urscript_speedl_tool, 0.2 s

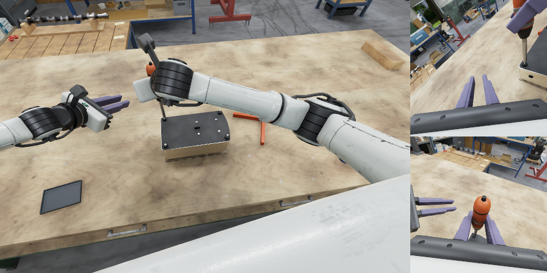R -149 371 448, -36 62 69, 89 1 46, 32. L -288 450 469, 29 51 81, 81 32 -49, 22. Base. Head -16 55. Camera 1355, 0 82 58, 100 0 0

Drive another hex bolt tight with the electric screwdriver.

speedl(in_tool([-0.002, 0.008, -0.002, -0.53, 0.00, 0.38]), a=5) # right
rq_move(255) # right
speedl(in_tool([0.000, 0.000, 0.000, 0.00, 0.00, 0.00]), a=5) # left
rq_move(211) # left
set_base([0.000, 0.000, 0.00])
set_head([0.00, 0.00])
